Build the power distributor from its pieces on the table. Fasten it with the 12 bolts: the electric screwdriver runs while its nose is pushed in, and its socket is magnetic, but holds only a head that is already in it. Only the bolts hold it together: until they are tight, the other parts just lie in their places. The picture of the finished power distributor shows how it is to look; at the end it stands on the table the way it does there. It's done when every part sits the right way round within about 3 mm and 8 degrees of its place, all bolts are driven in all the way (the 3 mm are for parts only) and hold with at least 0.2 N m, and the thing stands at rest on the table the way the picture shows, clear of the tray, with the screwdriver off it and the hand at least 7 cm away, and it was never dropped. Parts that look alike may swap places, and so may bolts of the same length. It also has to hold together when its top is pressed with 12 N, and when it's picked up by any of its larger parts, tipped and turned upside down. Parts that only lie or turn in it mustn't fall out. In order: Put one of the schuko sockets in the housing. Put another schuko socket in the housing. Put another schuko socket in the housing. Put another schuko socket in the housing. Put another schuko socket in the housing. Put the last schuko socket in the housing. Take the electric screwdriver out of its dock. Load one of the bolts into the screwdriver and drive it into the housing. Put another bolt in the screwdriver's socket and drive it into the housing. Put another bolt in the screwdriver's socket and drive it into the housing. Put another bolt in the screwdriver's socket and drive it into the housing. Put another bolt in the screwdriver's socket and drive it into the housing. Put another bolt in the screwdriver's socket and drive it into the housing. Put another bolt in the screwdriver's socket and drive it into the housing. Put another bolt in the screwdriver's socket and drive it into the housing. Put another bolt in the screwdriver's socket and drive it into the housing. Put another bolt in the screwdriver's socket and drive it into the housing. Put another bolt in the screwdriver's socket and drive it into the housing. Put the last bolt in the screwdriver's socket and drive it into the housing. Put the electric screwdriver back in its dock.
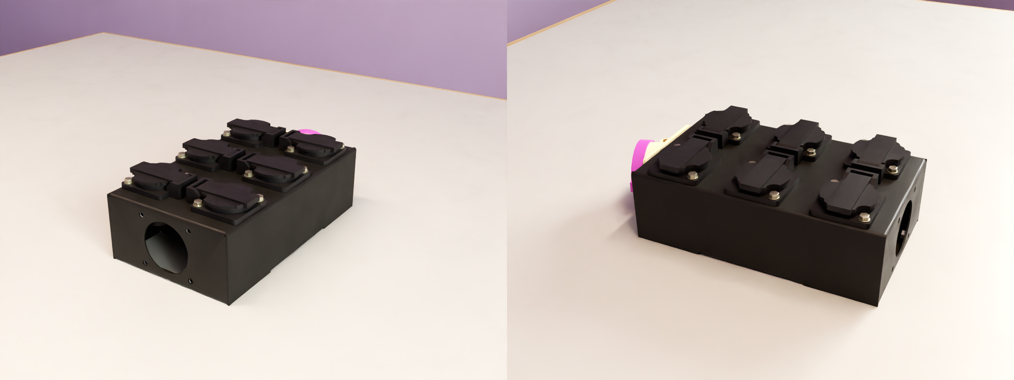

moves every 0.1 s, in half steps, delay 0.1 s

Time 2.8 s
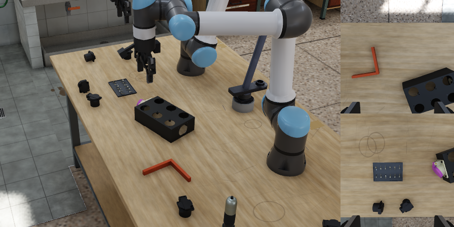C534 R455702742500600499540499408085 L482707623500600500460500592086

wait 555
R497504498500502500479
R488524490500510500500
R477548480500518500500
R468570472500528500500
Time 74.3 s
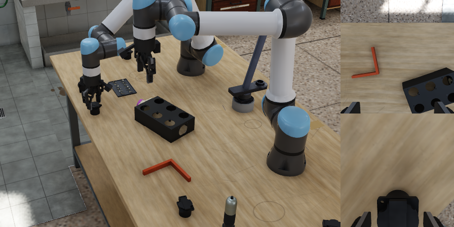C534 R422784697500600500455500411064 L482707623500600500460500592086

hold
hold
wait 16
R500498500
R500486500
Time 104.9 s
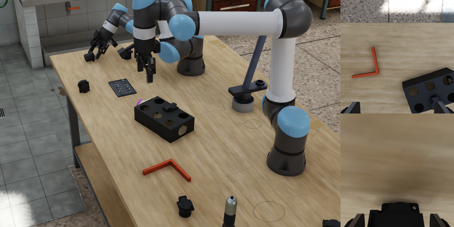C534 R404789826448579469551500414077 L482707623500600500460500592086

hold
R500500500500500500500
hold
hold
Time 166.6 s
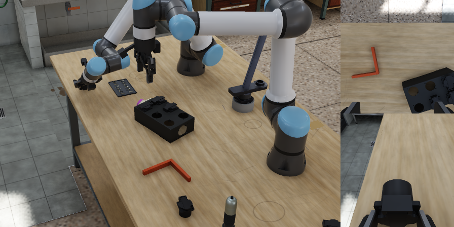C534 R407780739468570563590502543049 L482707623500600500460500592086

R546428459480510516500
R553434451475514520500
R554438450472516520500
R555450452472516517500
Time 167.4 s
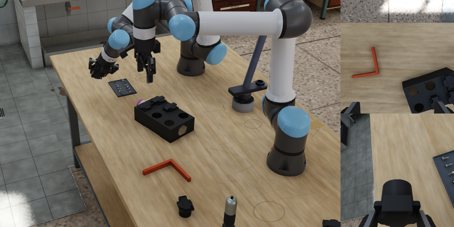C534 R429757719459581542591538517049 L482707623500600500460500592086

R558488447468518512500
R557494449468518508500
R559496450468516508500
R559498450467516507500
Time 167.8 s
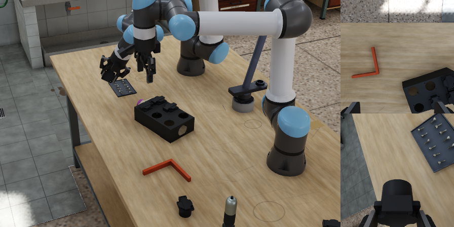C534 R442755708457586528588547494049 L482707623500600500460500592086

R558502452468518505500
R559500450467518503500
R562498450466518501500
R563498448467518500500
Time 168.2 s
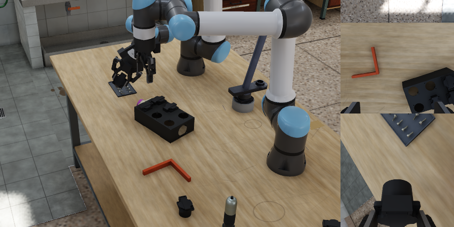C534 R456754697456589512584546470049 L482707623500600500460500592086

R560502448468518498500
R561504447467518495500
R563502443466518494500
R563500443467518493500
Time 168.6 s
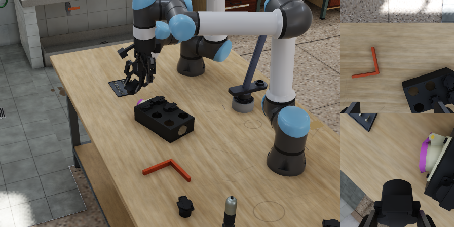C534 R469755685458591496579534449049 L482707623500600500460500592086

R562500445468516491500
R564502446467516488500
R564504446468516486500
R556514451474514485500
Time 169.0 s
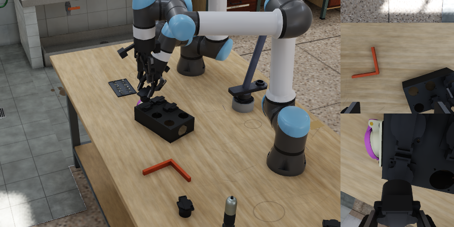C534 R484755673463591480572514432049 L482707623500600500460500592086

R545526457479512489500
R527530473486506493500
R509528489
R501518498498500499500
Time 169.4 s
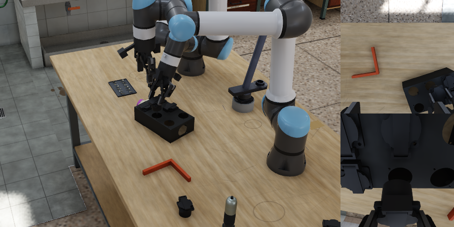C534 R492759666468590470568500426049 L482707623500600500460500592086

hold
hold
hold
hold
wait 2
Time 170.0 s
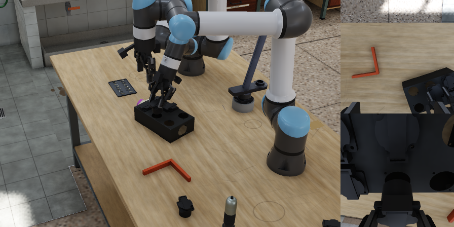C534 R492761666468590470568500426049 L482707623500600500460500592086

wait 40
R500502500
R498506499
R498510499
R498510499
R500510500
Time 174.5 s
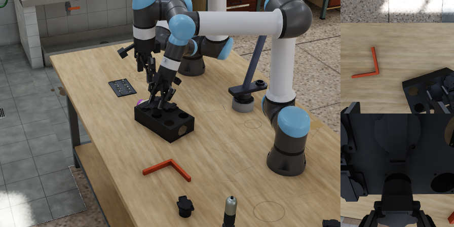C534 R492763665468590470567500426049 L482707623500600500460500592086

R500510500501500498500
R498508499
R498508499
R498506499
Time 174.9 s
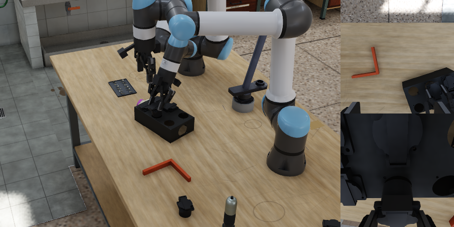C534 R491765665468590470568500426049 L482707623500600500460500592086

R497502498
R496500495
R496500495
R498500499497500505500
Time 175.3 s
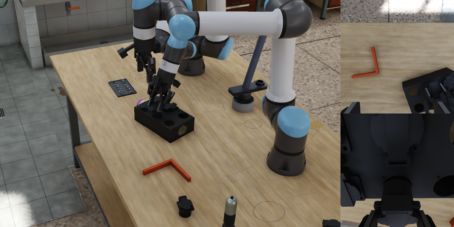C534 R491765665469590471568499426049 L482707623500600500460500592086

R501500503492500509500
R502502504490500512500
R504504505488500514500
R504506505490500512500
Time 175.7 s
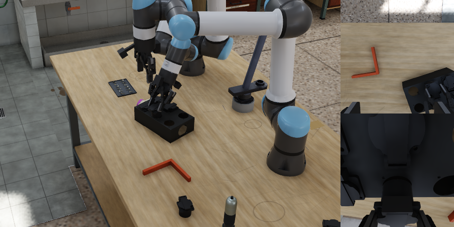C534 R492766665462585464568499426049 L482707623500600500460500592086

R502506504490500512500
R502508504493500510500
R502508504495502508500
R501510503
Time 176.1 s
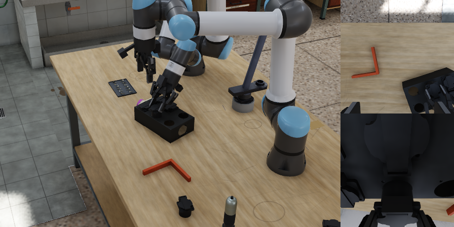C534 R492767666456580459567499426049 L482707623500600500460500592086

R501512503498500503500
R501510503
R501510503
R501512503
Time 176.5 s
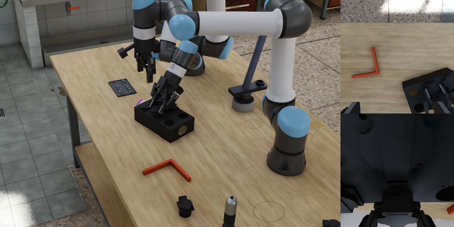C534 R493769666455579458567499426049 L482707623500600500460500592086

R501514503
R499512502
R499512502
R499512502
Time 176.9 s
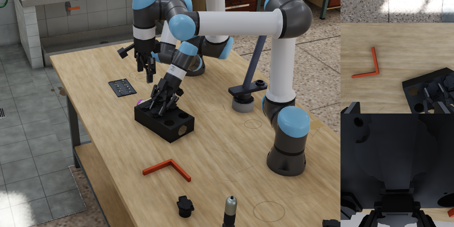C534 R493771666455579458567499426049 L482707623500600500460500592086

R499512502
R499510502
R500498500500500500500
hold
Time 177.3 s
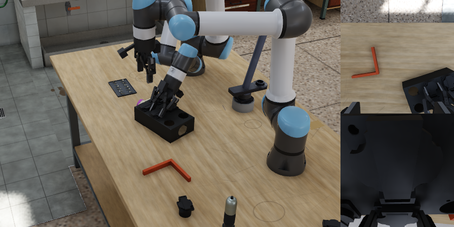C534 R493773666455579458567499426049 L482707623500600500460500592086

hold
hold
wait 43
R500502500499500502500
R500508500495500504500
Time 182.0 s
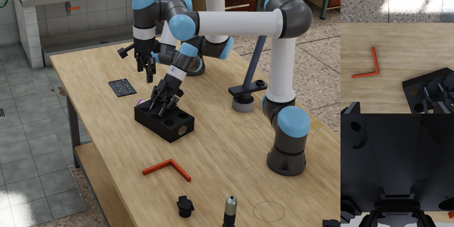C534 R493772666455579458567499426049 L482707623500600500460500592086

R500510500495500504500
R500508500
R500506500
R500508500
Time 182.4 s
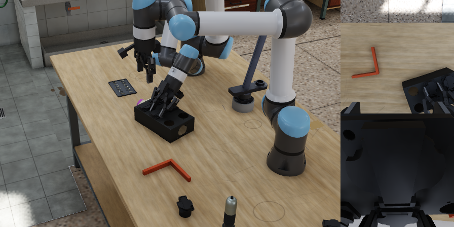C534 R493773666453576456567499426049 L482707623500600500460500592086

hold
R500510500
hold
R500500500500500500500
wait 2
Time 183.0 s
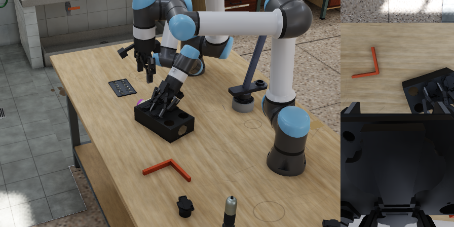C534 R493773666452576456567500426049 L482707623500600500460500592086

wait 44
R500500500500500500514
R500500500500500500509
hold
hold
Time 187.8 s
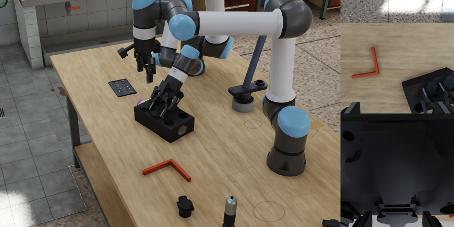C534 R493774666452576456567500426058 L482707623500600500460500592086

hold
hold
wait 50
R502494501 L504506491500496500479
R504478505 L510520473500486500500
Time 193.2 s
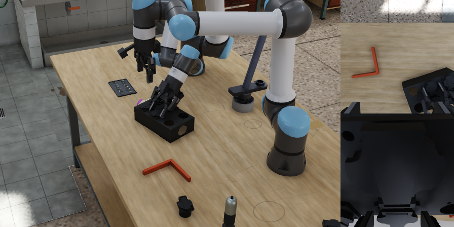C534 R493773666452576456567500426058 L483707622500600500459500591079

R504460512 L518536454500476500500
R501446524504502498500 L526550438500470500500
R490454544509504497500 L532558430500466500500
R471476567516508494500 L534558429500464500500
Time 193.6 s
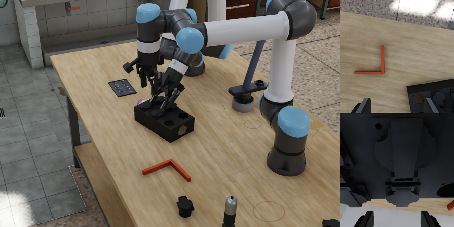C534 R493764672453578459566501425058 L488718610500600501440500580065

R456494581521512490500 L535558428499462502500
R451500590522512488500 L534556426497462501500
R451502590520512487500 L531556427498464499500
R449504589522512485500 L531556427498464499500
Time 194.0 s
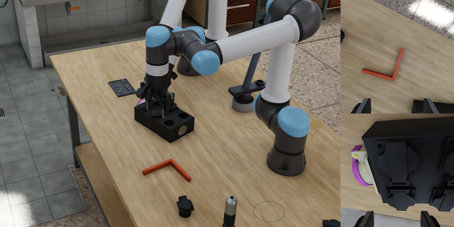C534 R482763691457586474561507421058 L495730593500600501420500560065

R451504590520512484500 L533556428499464502500
R451502590518512483500 L534556426499462502500
R450500587515512484460 L533556428498462499500
R450498587514512483460 L532556430498464499500
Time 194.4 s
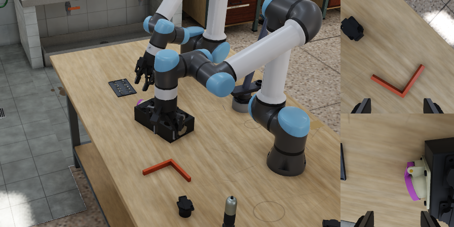C534 R472764710466593488555509417048 L503743577500600501406500535065

R450500587513512480461 L530556429497464501500
R450502587511512479500 L531558427497462501500
R453506586509512479500 L533556428498464499500
R454510589506512480500 L534556426498464499500
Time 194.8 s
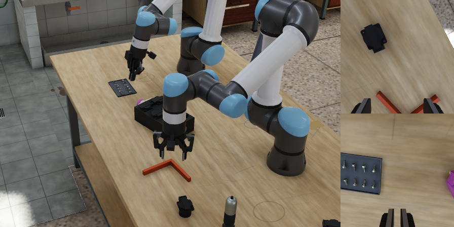C534 R461764729480598497549507413008 L510755562500600501400500507065

R453518591504514479500 L533558424498462499500
R449524589501512479500 L532558425497464501500
R454524578500510481500 L529554433497468501500
R468516556502508487500 L521538449500476500500
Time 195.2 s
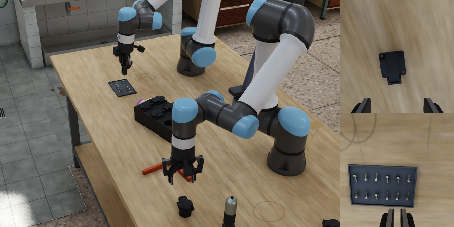C534 R451769748496600498542500409008 L517768546500600500402500480065

R480508530502506494500 L511520472500486500500
R488504514 L505510489
R498502503500500500500 L499502497497498501500
R500500500
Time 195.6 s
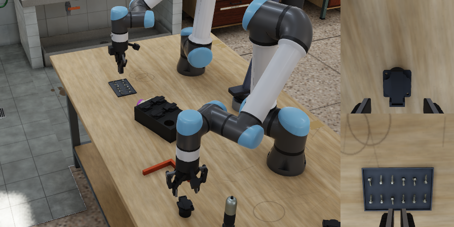C534 R448770752499600498540499408008 L518771542500600500404500474065

hold
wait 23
L500502500
L500514500
L503530499
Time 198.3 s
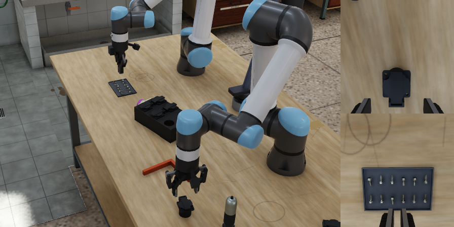C534 R448770752499600499540499408008 L518771542500600500404500474065

L503540499
L501544498
L500540500
L500532500
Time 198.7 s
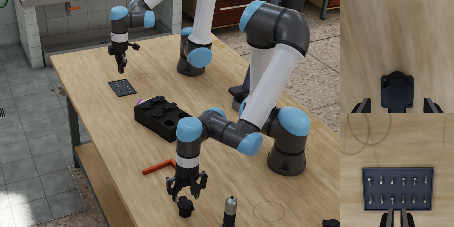C534 R448770752499600499540499408008 L518780542500600500404500474065

L500520500
L500514500
L500506500
L502502501500500500471
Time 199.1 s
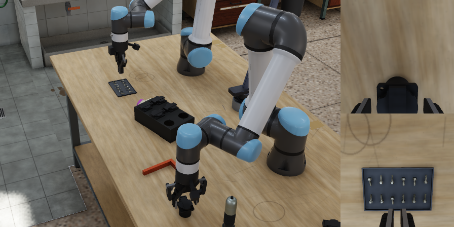C534 R448770752499600499540499408008 L518784542500600500404500474065

hold
hold
hold
hold
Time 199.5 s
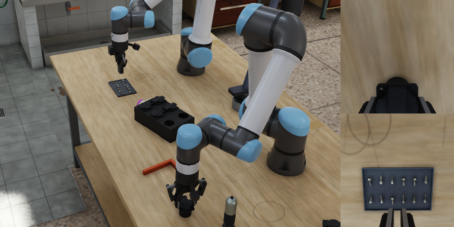C534 R448770752499600499540499408008 L519784542500600500404500474049

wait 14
L498496499
L498482499
L499464502500502500500
L497448515500506500500
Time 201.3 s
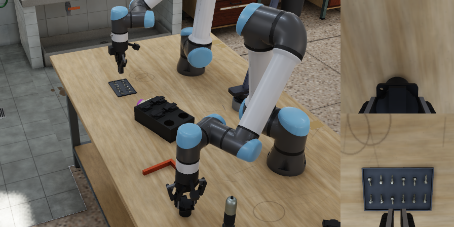C534 R448770752499600499540499408008 L518781542500600500403500474049

L493444536503510499500
L489458564504518498500
L487472589506526499500
L485480603507528500500
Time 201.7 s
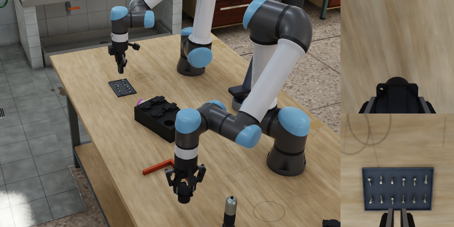C534 R448770752499600499540499408008 L517771552500600501401500485049

L486480601507528500500
L488480602507530500500
L489480600507530500500
L490482599507528500500
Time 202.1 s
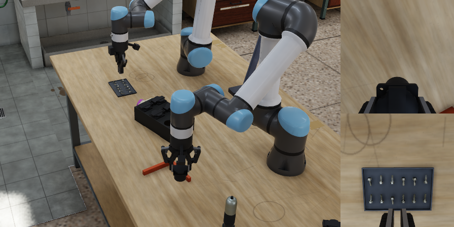C534 R448770752499600499540499408008 L514767575501600505400501507049

L489482600508528498500
L487484604508528498500
L486486606508530498500
L489486600507530500500
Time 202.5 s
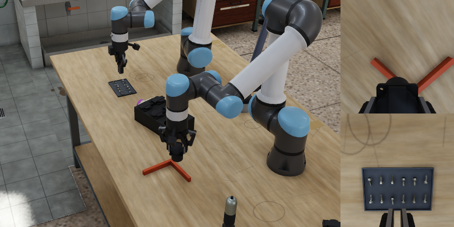C534 R448770752499600499540499408008 L512763597504600509404501528049

L490486603507528500500
L489486600507528497500
L486484601507528497500
L484482602508528498500
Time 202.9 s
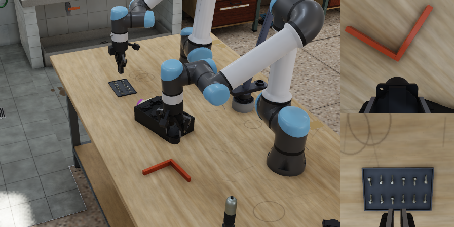C534 R448770752499600499540499408008 L509760619508599512413501549049

L485484600508528498500
L486486601507528497500
L487490597507528497500
L489504579507524497500
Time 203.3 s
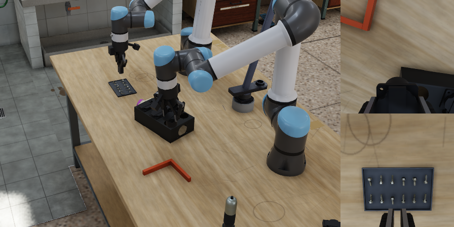C534 R448770752499600499540499408008 L506757641512598514425500566049

L491520558506516499500
L494526532503508499500
L497522508
L499514497
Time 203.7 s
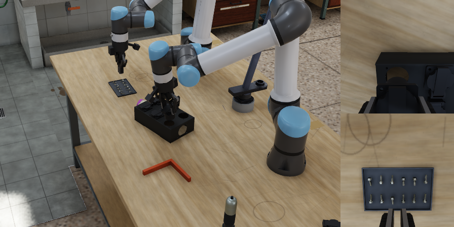C534 R448770752499600499540499408008 L505761652515598514432500574049

L499504497
hold
L500500500
hold
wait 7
